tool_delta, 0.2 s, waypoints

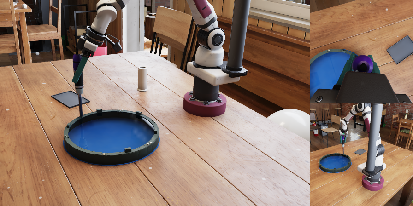R -252 403 1098, -44 90 -3, -8 -1 100, 30. Camera 585, 1 41 91, 100 -3 0

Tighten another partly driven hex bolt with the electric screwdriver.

R499500503500500500470
